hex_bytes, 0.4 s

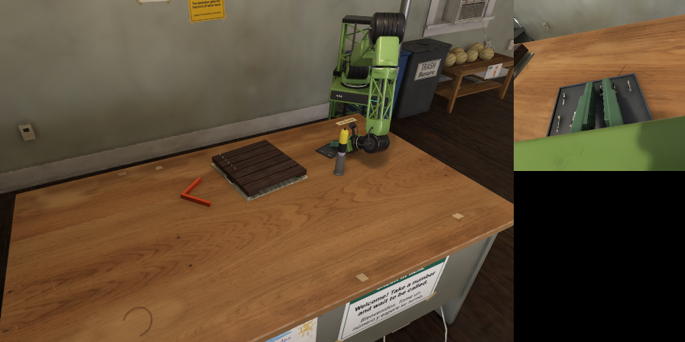R 351 855 1505, -62 39 68, 74 0 68, 13. Base. Camera 876, 0 56 83, 100 1 0

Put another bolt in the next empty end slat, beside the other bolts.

79E80382B800800800DFC800800800
